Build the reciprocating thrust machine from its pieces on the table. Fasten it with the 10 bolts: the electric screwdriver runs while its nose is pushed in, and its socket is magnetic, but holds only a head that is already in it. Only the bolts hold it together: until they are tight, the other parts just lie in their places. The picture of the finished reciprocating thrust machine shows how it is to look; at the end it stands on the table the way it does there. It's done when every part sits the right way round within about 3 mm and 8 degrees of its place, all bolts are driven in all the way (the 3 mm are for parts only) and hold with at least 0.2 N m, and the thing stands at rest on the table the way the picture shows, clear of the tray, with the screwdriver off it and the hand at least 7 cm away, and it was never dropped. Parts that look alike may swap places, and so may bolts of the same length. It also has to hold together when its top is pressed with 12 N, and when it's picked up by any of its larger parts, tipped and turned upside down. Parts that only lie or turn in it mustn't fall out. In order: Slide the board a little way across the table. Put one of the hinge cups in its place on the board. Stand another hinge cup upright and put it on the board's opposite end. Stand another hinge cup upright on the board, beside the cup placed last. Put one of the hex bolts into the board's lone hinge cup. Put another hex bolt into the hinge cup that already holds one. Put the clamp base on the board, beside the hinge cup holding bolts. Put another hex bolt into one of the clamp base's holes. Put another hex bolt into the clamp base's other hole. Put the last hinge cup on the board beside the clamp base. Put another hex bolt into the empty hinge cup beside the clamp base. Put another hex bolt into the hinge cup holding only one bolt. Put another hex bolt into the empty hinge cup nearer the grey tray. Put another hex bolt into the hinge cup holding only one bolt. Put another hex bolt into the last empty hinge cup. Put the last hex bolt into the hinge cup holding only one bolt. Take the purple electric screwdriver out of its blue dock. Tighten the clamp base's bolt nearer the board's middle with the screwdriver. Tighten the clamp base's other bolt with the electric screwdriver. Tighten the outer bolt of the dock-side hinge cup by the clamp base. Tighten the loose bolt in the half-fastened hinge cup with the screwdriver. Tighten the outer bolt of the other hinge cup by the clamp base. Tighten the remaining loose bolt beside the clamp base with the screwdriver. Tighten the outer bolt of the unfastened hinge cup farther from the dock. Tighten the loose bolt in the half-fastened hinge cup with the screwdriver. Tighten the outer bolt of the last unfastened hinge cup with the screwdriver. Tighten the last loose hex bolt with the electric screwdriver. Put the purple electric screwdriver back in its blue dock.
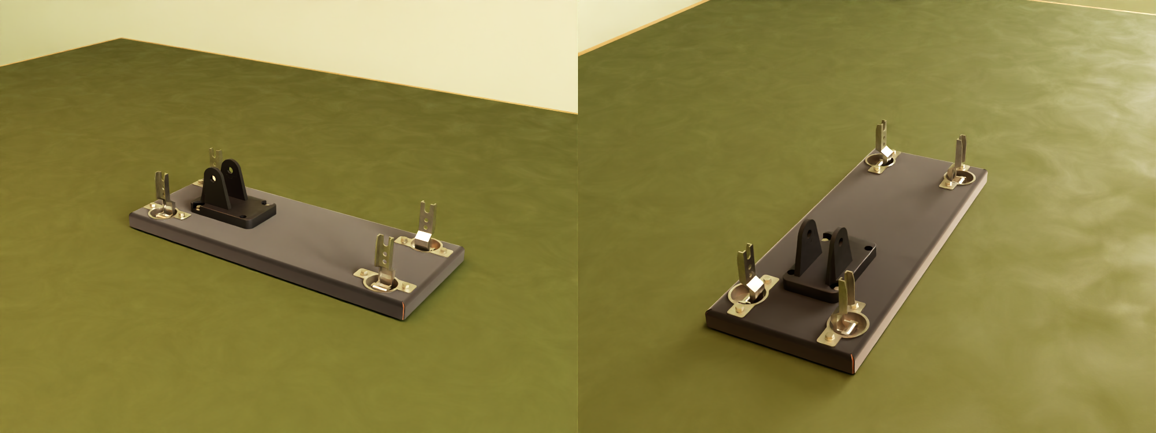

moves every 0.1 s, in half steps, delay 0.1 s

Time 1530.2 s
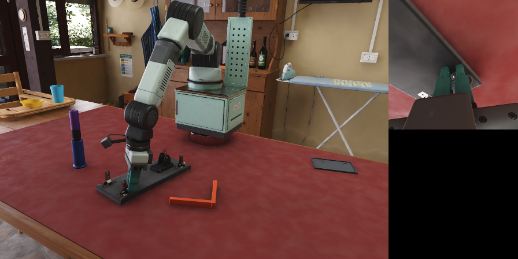C520 R454619443485599494536500407010e492497488

hold
hold
hold
hold
hold
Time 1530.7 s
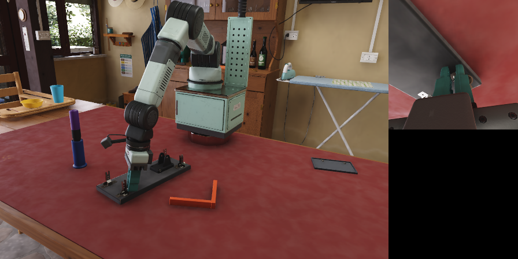C520 R454619443485599494536500407010e492497488

hold
hold
hold
hold
hold
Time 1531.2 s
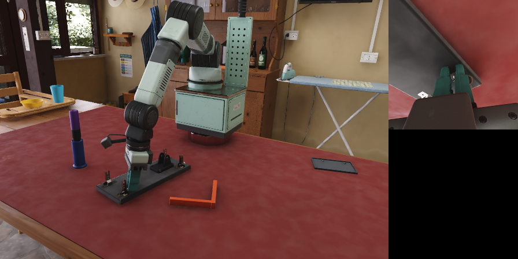C520 R454619443485599494536500407010e492497488

hold
hold
hold
R500490500
R500472500
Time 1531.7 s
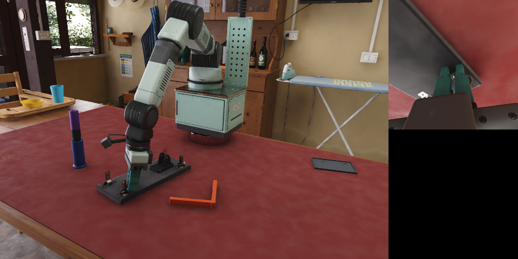C520 R454619443485599494536500407010e492497488

R502452501
R507436503
R529446509501494498500
R556468515503488497500e531460514
R581488522504484495500
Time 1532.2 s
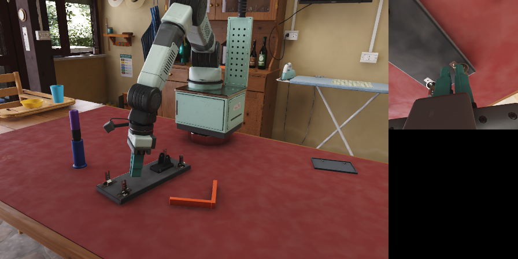C520 R458606444486599494539500408010e495487491

R597496526503482493504
R600500530503482493500
R604500529503480493500e541474509
R604500531504480491500
R606502532504480491500
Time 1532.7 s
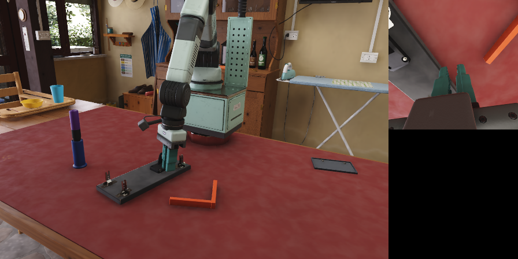C520 R485605451493600494554499416014e505478494

R600502530505482493500
R602502530505480493500
R604502529505480493500
R604500529505480493500
R602500530505482493500e550494508
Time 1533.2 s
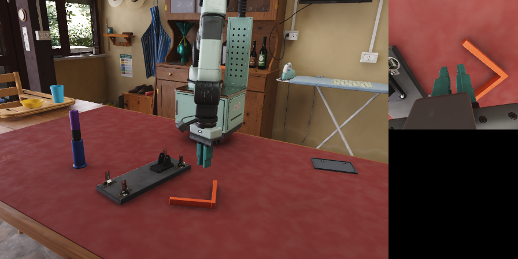C520 R512606459500600498568498427014e515474497

R604500531507480494500
R604500531507480494500
R602500530507482494500
R604500531507480494500
R604500531506480496500
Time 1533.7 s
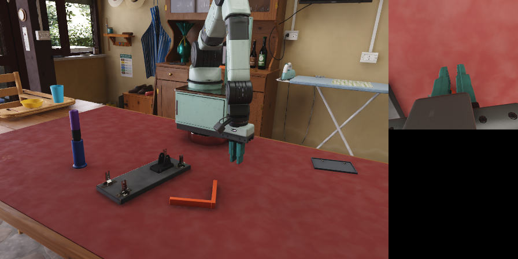C520 R540606468505600504580498440014e529473499

R602498530508480497500
R604500531508480497500e557508513
R598500529508482497500
R601500532508480497500
R599498531508480497500
